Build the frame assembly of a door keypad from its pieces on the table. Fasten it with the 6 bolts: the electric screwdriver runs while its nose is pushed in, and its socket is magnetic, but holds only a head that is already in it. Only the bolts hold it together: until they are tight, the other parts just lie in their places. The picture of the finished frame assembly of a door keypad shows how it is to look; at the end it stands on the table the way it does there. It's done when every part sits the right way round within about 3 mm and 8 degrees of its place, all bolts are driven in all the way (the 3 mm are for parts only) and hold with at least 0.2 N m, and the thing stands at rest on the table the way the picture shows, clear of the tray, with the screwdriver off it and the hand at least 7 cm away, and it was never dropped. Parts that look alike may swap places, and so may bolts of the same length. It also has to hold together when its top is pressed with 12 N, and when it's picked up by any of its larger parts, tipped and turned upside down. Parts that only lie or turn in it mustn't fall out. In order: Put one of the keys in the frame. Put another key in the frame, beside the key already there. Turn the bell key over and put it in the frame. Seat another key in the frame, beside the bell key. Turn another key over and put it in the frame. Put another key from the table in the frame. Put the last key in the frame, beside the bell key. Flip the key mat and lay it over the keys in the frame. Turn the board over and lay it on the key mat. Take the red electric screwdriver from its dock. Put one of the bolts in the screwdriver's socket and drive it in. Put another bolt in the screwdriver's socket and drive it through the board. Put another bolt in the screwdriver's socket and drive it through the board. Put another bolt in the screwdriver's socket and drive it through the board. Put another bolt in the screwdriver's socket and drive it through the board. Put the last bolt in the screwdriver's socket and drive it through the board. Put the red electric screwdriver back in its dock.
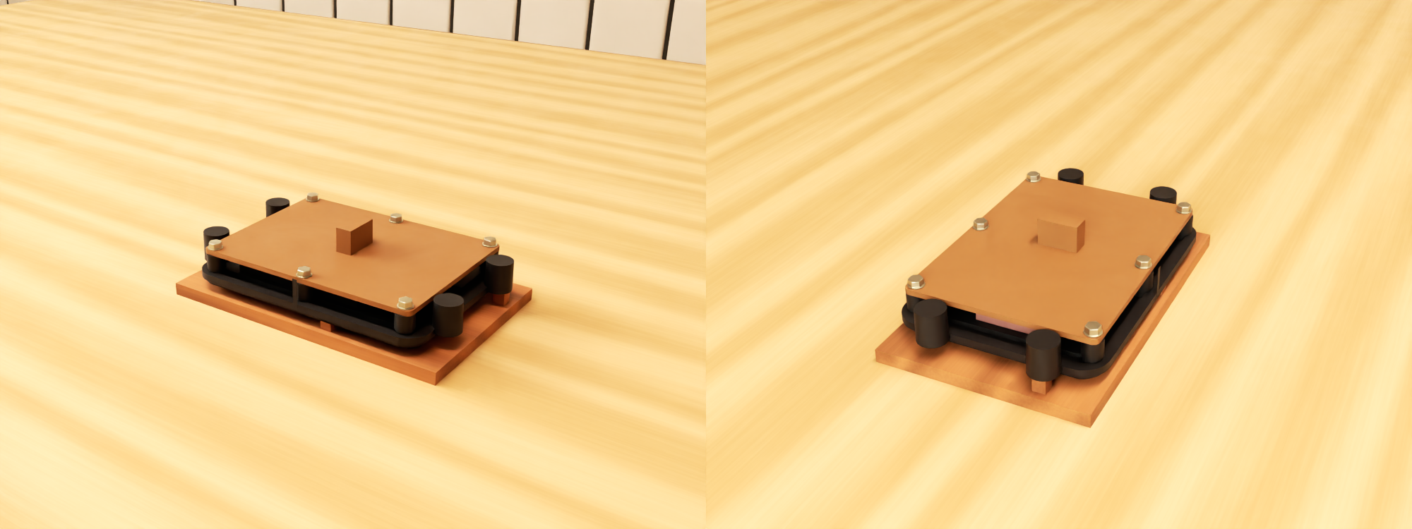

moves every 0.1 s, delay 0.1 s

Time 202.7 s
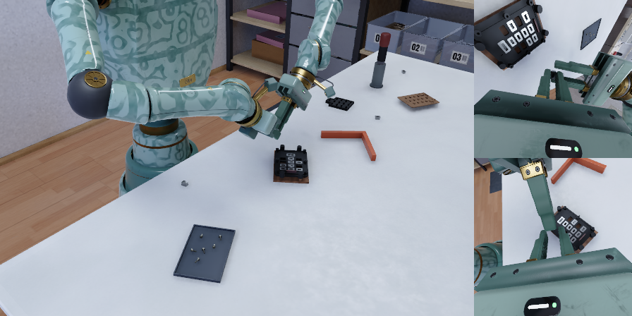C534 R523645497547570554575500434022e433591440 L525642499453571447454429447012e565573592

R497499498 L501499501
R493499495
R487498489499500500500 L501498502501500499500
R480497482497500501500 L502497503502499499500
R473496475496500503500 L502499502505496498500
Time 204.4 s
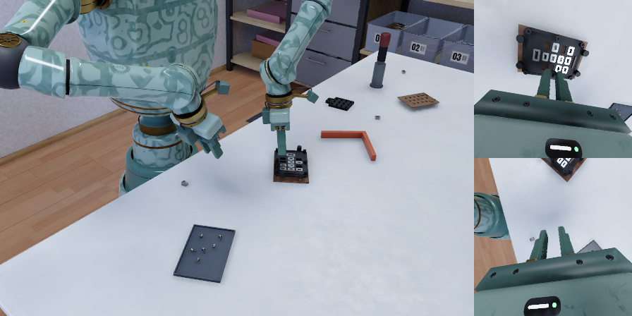C534 R487637463529590532575500433022e403570430 L530660496509598485490486402012e555563555

L500502501
hold
hold
L500499500
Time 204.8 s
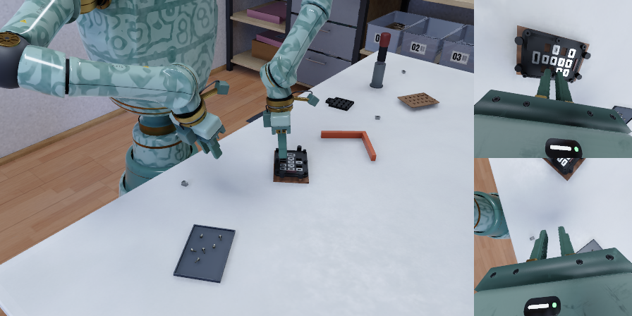C534 R487638463529590532575500433022e403570430 L531662496509598485490486402012e555565555

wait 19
L500500500500503500500
L500499500501507500500
L500499500502513500500
L500499500502520500500
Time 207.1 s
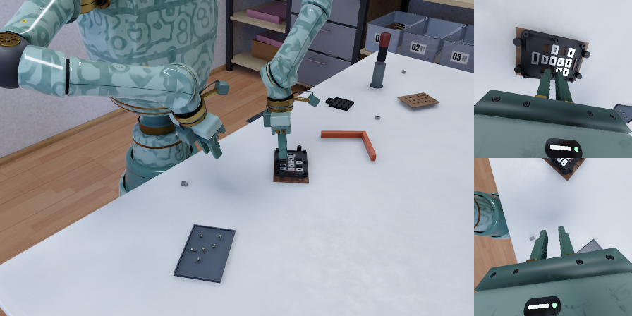C534 R487638463529590532575500433022e403570430 L531662496508599485485486402012e555564555

L500499500502526500500
L500499501502529501500
L500498500501531501500
L500498500500532501500e500493500
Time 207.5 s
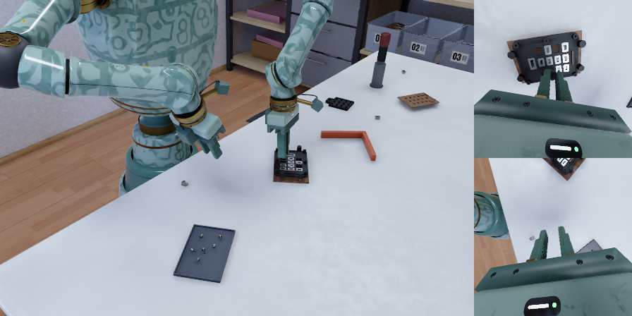C534 R487638463529590532575500433022e403570430 L531661496504599486457489411012e555563555

L500499501500532501500
L500499501500532501500
L500498501499532501500
L500498500498532501500
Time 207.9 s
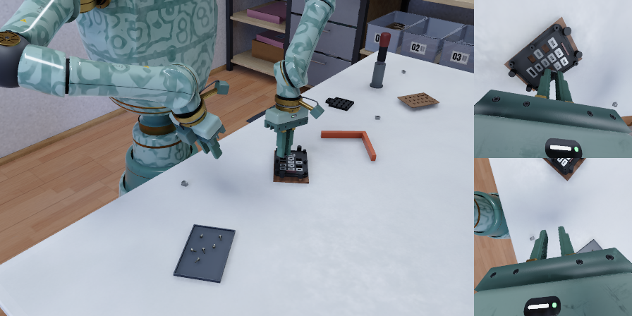C534 R487638463529590532575500433022e403570430 L531661496495599487418488445012e555561555

L500498500498528501500
L499499501498523501500
L499499501498516501500
L500500501499510500500
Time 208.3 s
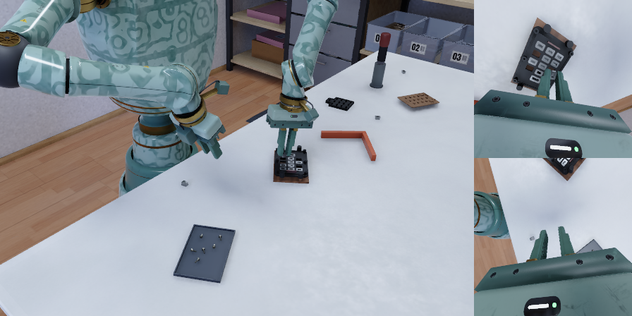C534 R487638463529590532575500433022e403570430 L531660496488599488402486483012e556561557

L500500500500505500500
hold
hold
hold
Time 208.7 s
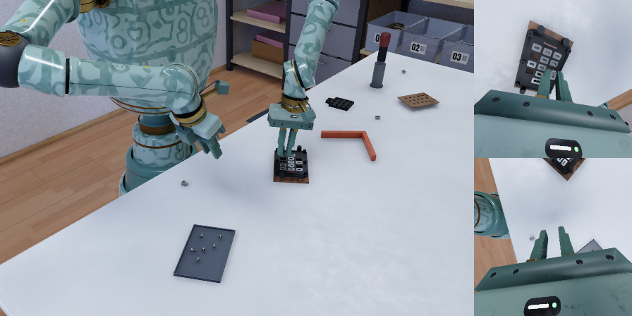C534 R487638463529590532575500433022e403570430 L531660496487598488401486492012e556562557

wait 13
L500499501500497500500
L500499501500494499500
L500499500501488499500
L500500500502481499500
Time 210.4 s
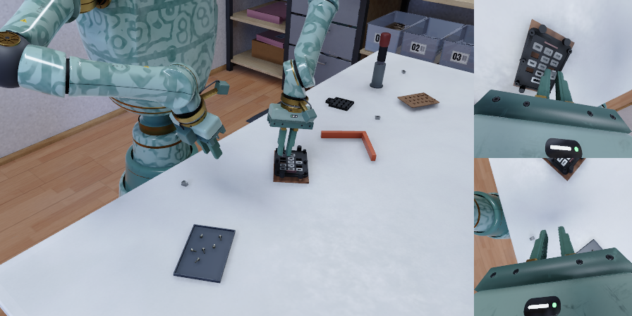C534 R487638463529590532575500433022e403570430 L531660496488598487402486488012e556561557

L500500500502475499500
L500500500502471499500
L500500500501469499500
L499500500500468499500
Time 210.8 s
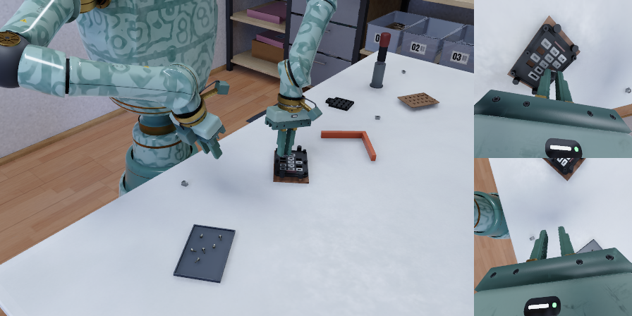C534 R487638463528590532575500433022e403570430 L531661496492599487409488460012e555561556

L499500500500467499500e498499496
L500500500500467499500
R500499500 L500500501499468499500
L500500501498469499500
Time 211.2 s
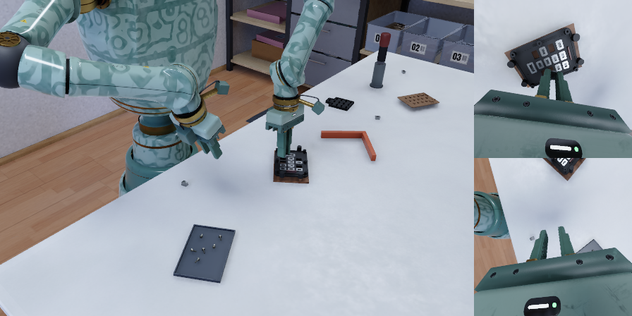C534 R487638463528590532575500433022e403570430 L531661496501599486443489419012e555561555

L500500501498472499500
L499500500498476499500
L499500500498483500500
L500500500499489500500
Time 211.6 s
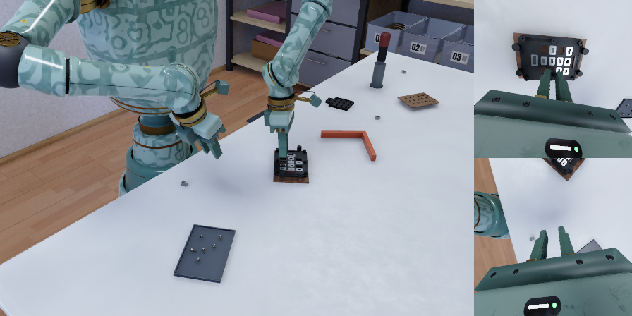C534 R487637463529590532575500433022e403570430 L531661496508599485480487403012e555563555

hold
L500500500500498500500
hold
hold
